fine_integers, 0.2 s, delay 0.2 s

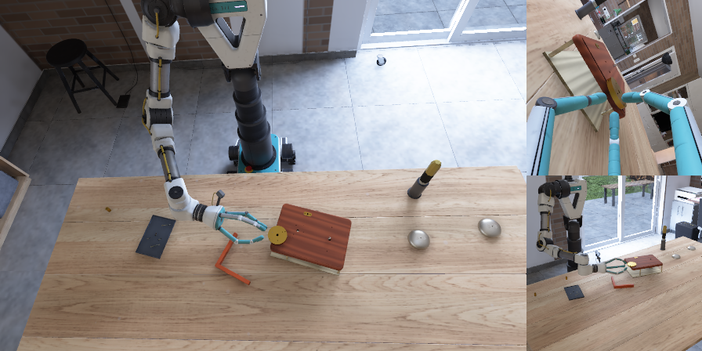R 593 68 836, 28 96 -9, 83 -20 53, 27, tips 0 -20 199, 17 10 199, -17 10 199. Base. Camera 937 162 1808, -49 -8 -86, -2 100 -9
59322,6767,83578,-12202,-16031,-17276,2658,0,-1988,19928,1694,985,19907,-1687,996,19935,0,0,0

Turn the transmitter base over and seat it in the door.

59329,7085,83170,-11898,-15117,-17681,2816,0,-2035,19943,1780,1021,19929,-1764,1052,19955,5,13,0
